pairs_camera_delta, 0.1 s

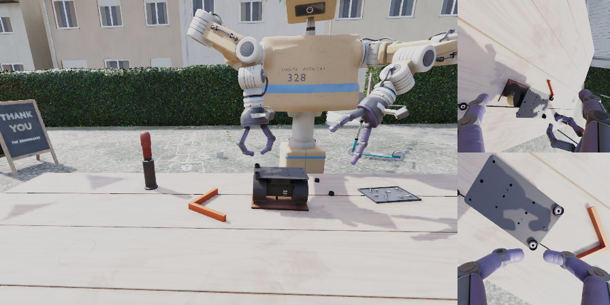R 89 10 751, 9 98 16, -89 15 -43, 24, tips 0 -21 130, 0 20 131. L 310 -21 642, -64 77 -7, -62 -57 -54, 126, tips 0 75 146, 0 -74 147. Base. Camera 366, -2 -96 -28

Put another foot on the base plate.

R: position x=+2 y=+0 z=+0 grip=+1 thumb thumb_x=+0 thumb_y=+1 thumb_z=+0 index index_x=+0 index_y=-1 index_z=+0 | L: position x=+2 y=+0 z=+0 rotation rx=+0.0 ry=+0.0 rz=+0.1 thumb thumb_x=+0 thumb_y=+0 thumb_z=+0 | base forward=+0 left=-3 turn_left=-0.3
